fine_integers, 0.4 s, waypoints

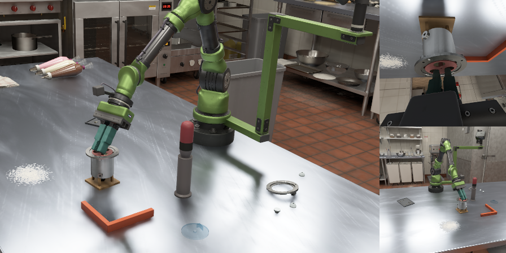R 488 122 109, 57 24 -79, -39 92 0, 9. Camera 1037 1230 657, -57 -74 -36, -81 59 6
48812,12215,10939,-4945,24335,1689,934

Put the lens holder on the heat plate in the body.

48806,12236,10839,-4627,24390,1553,722
